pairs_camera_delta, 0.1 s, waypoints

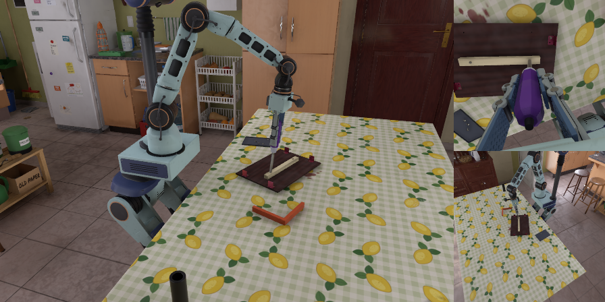R 188 -46 1356, -7 91 42, -48 34 -81, 28. Base. Camera 726, -3 -90 -43

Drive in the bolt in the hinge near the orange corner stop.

position x=+21 y=+11 z=-18 rotation rx=+7.1 ry=-3.7 rz=+7.1 grip=-27 | base forward=+0 left=+0 turn_left=+0.0
